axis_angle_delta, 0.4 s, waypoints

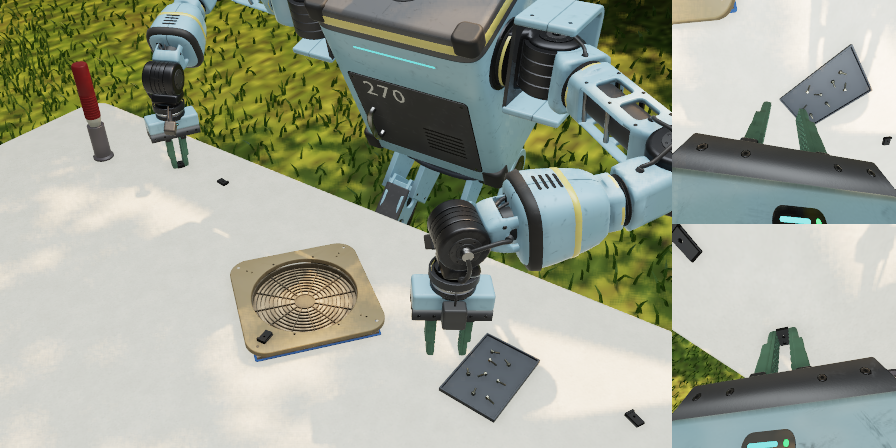R 285 -500 12, 0 0 -100, 88 -48 0, 15. L 502 310 87, 0 0 -100, -56 83 0, 36. Base. Camera 1142 593 837, -64 -48 -61, -59 81 -2

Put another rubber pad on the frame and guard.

right position: 0.0 0.0 0.0; rotation: -0.92 0.40 -0.04 0.1; gripper: 0.0
left position: -5.9 15.3 -1.2; rotation: 0.02 0.01 1.00 16.1
